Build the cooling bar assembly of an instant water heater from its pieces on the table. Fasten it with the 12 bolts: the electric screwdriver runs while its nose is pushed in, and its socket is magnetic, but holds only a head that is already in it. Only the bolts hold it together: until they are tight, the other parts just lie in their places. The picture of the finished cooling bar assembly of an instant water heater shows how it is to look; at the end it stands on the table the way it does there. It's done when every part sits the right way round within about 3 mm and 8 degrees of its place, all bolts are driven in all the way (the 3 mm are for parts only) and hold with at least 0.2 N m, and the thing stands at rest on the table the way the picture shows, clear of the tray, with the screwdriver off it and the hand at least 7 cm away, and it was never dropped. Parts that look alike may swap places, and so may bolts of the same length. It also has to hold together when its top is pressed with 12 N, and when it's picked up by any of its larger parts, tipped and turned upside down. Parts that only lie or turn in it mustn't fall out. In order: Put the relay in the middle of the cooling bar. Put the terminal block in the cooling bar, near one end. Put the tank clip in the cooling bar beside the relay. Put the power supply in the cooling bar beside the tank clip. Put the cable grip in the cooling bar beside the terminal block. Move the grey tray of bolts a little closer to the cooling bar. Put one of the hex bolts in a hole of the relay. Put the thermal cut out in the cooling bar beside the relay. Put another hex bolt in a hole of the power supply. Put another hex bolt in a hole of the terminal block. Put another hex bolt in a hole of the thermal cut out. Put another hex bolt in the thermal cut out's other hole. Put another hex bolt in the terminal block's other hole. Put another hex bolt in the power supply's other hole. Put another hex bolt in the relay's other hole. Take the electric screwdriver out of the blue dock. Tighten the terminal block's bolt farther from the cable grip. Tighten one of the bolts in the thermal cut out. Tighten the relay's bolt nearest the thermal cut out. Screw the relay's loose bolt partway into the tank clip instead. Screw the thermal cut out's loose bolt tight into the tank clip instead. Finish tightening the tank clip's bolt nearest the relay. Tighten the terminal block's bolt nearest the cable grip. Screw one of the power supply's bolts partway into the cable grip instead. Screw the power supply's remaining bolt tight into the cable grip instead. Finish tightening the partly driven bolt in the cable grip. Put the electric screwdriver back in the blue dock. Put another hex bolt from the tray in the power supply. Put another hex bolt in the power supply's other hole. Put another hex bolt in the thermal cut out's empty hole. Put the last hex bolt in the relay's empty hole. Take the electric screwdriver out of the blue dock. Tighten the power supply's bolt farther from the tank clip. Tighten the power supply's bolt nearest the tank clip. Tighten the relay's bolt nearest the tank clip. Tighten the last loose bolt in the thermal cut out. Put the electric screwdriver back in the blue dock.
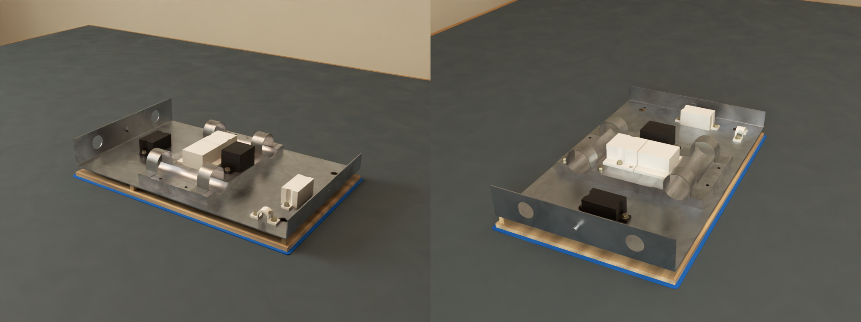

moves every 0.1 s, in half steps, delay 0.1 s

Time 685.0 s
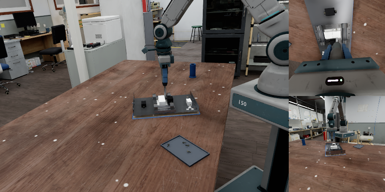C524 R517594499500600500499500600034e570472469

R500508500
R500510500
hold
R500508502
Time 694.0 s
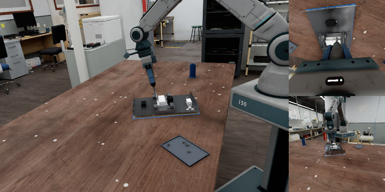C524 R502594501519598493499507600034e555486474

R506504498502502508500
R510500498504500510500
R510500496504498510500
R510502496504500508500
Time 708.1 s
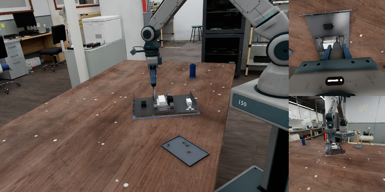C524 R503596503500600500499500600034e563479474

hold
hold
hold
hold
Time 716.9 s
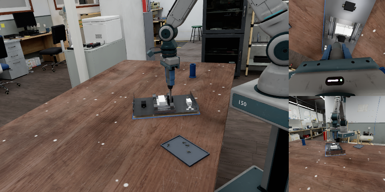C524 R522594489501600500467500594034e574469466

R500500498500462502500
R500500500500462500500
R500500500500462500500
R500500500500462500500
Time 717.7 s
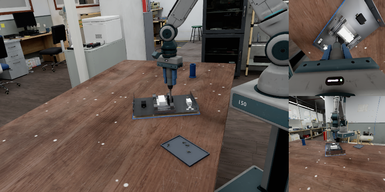C524 R522594489501600501425500566034e576469470

hold
R500500500
hold
hold
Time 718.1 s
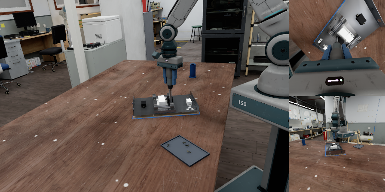C524 R522594489500600501425500566034e576469469

R500498498
hold
R500496500
Re506500510
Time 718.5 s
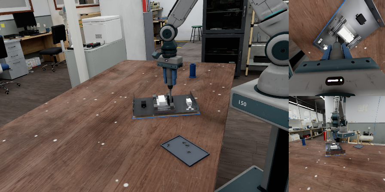C524 R522594489501600501425500566034e576469469

R500494500
hold
hold
hold
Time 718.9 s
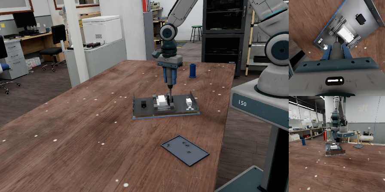C524 R522593489500600500425500566034e577469470

hold
R500498500
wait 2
R500498500
R500490500
R502480498
R502464498500508500500
R498450500500520500500
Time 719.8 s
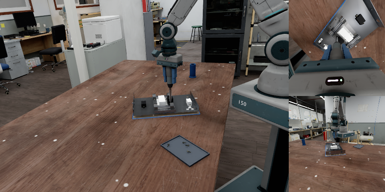C524 R522592489501600500425500566034e578468470

R487452515500530500500
R474470535500534500500
R464488552500536500500
R459496560500538500500
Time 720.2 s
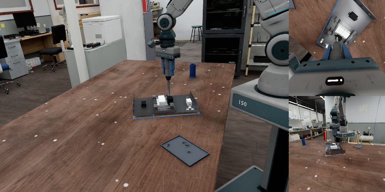C524 R520583492501600500439500579034e580466467

R457496560500538502500
R459496560500538502500
R461498562500536500500
R461500560500536500500
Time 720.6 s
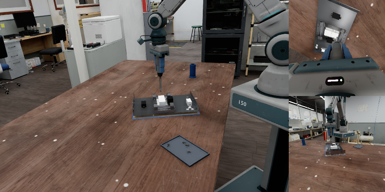C524 R511582505500600500464500593034e574471473

R466508550502534500500
R478518533502528500500
R487526515500522502500
R494530504500518502500
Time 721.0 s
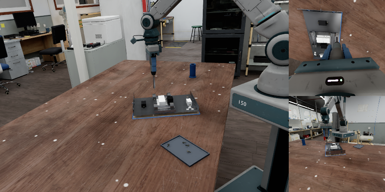C524 R504585515501600500487500599034e567478477

R500530498500514500500
R502526496500510500500
R500516498500506500500
hold
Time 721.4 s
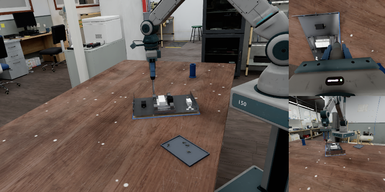C524 R503591515500600500498500600034e564481478

hold
hold
hold
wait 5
R502502498
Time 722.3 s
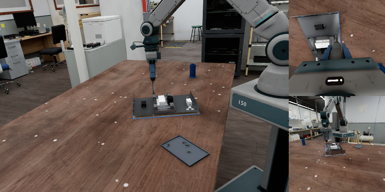C524 R503592515500600500499500600034e564481478

R502504498
R502504500
R500504500
hold
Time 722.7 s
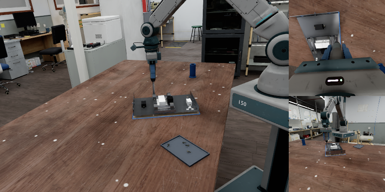C524 R503593515500600500499500600034e563481478

R500502500
hold
hold
hold
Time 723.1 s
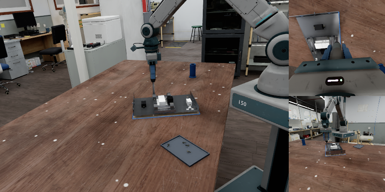C524 R503594515500600500499500600034e563482478

hold
hold
hold
R500502500
R500506500
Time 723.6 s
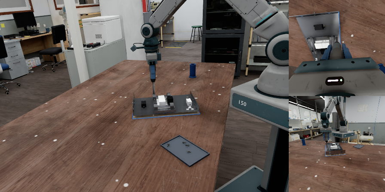C524 R503594515500600500499500600034e563482478

R500506498
R500506498
R500510498
R500510498500500500500
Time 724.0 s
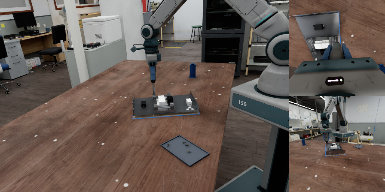C524 R503595515501600500499500600034e562482478

hold
R500508500
hold
hold
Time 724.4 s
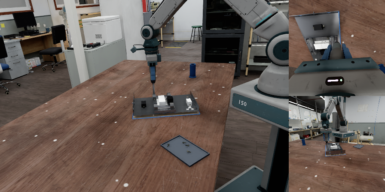C524 R503595515501600500499500600034e562483478

hold
hold
hold
hold
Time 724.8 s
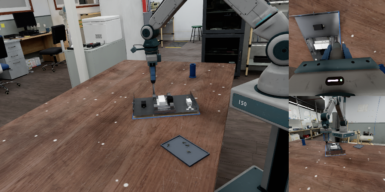C524 R503595515501600500499500600034e562483479

hold
hold
hold
hold
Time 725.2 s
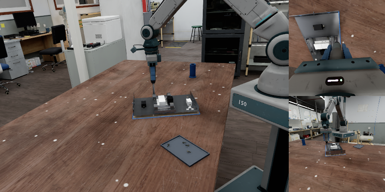C524 R503595515501600500499500600034e562483479

hold
hold
hold
hold
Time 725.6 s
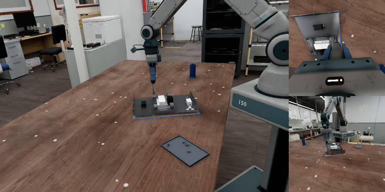C524 R503595515501600500499500600034e562483479

hold
hold
hold
R500506500
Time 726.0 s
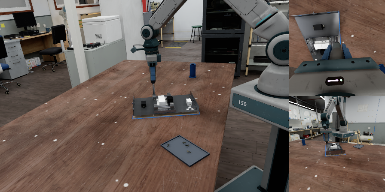C524 R503595515501600500499500600034e562483479

hold
R500508500
hold
hold
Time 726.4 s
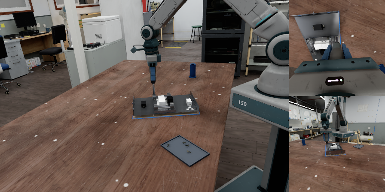C524 R503596515501600500499500600034e562483479

hold
hold
hold
hold
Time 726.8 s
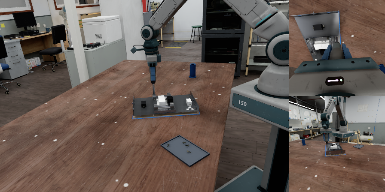C524 R503596515501600500499500600034e562483479

hold
hold
hold
hold
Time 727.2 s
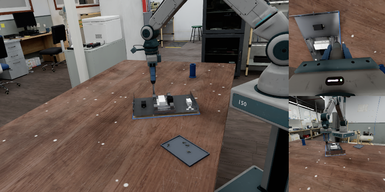C524 R503596515501600500499500600034e562483479

R500506500
hold
hold
R500506500
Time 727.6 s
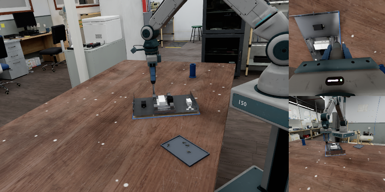C524 R503596515501600500499500600034e562483479

hold
hold
R500506500
hold
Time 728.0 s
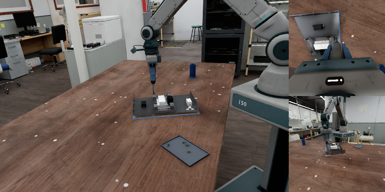C524 R503596515501600500498500600034e562483479

hold
hold
hold
hold
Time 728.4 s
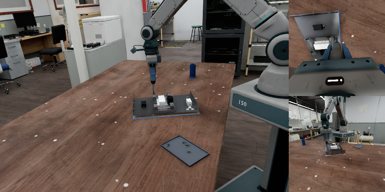C524 R503596515501600500499500600034e562483479

hold
hold
hold
hold
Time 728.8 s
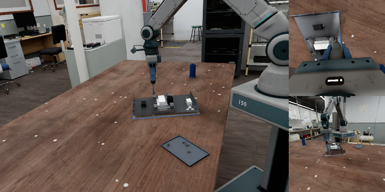C524 R503596515501600500499500600034e562483479

hold
hold
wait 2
R500502500
R500490500
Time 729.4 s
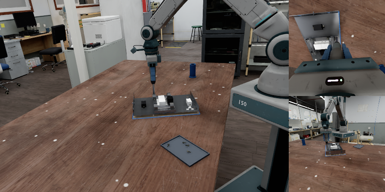C524 R503596515501600500499500600034e562483479

R500474500
R500458500
R502450494
R501458476
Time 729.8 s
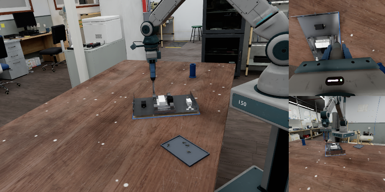C524 R503590515500600500499500600034e564481478

R500472456
R499490446
R500506450
R500520468
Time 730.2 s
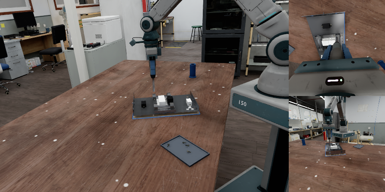C524 R503586506500600500499500600034e566476472

R499526486
R500526498
R500520502
hold
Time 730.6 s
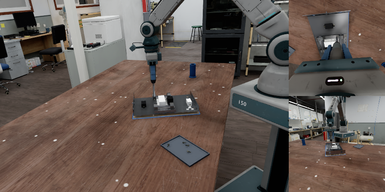C524 R503591503501600500499500600034e564477471

R500502500
hold
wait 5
R502502500
R502508500
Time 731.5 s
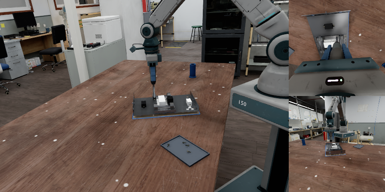C524 R503592503500600500499500600034e563478472

R502510500
R500510500
R500508500
R500506500
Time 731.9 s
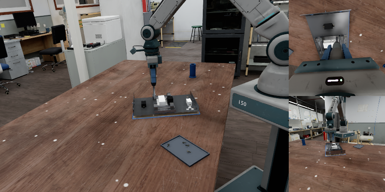C524 R503595503501600500499500600034e563479472

R500506500
hold
hold
hold
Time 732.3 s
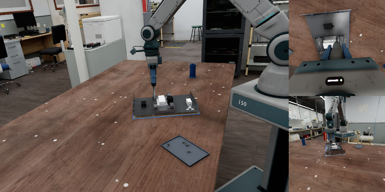C524 R503595503501600500499500600034e562479472

hold
hold
hold
R500506500
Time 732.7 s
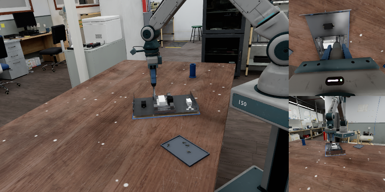C524 R503595503501600500499500600034e562479473

R500508500
R500508500
R500508500
R500508500
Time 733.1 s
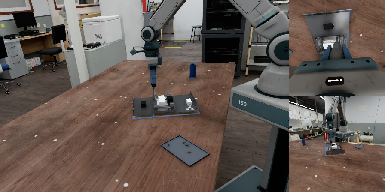C524 R503596503501600500499500600034e562479473

hold
hold
hold
hold
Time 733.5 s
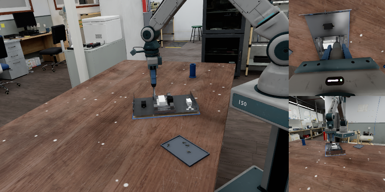C524 R503596503501600500499500600034e562480473

hold
hold
R500508498
hold
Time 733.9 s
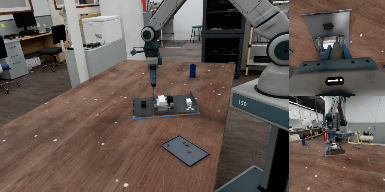C524 R503596503501600500499500600034e562480473

hold
R500506500500500500500
hold
R500508500
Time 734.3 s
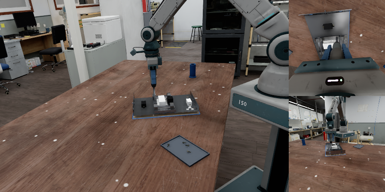C524 R503596503501600500499500600034e562480473

hold
hold
hold
hold
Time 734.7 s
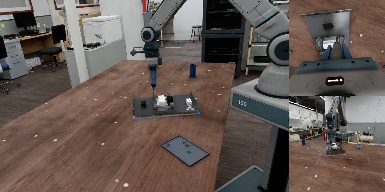C524 R503596503501600500499500600034e562480473

hold
hold
hold
hold
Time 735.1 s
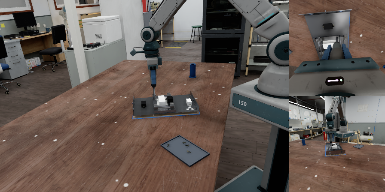C524 R503596503501600500499500600034e562480473

hold
hold
hold
hold
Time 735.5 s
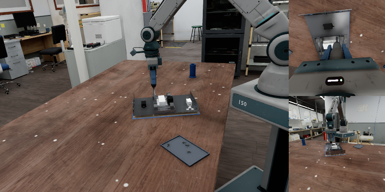C524 R503596503501600500499500600034e562480473

hold
hold
hold
hold
hold
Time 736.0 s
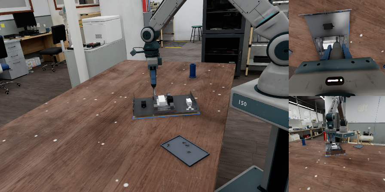C524 R503596503501600500499500600034e562480473

hold
hold
hold
hold
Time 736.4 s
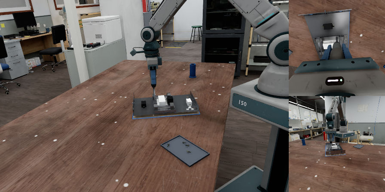C524 R503596503501600500499500600034e562480473

hold
hold
hold
hold
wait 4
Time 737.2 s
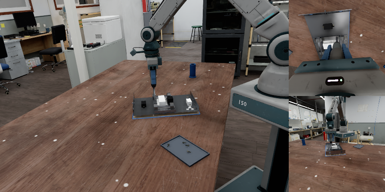C524 R503596503501600500499500600034e562480473

hold
hold
hold
hold
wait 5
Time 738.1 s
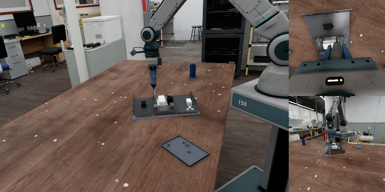C524 R503596503501600500499500600034e562480473

hold
hold
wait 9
R500496500
R502484498
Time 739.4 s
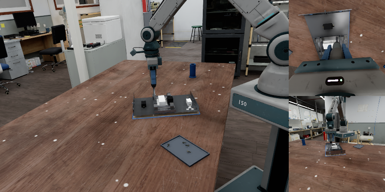C524 R503596503501600500499500600034e562480473

R502470498
R502454496
R514454491
R531464484
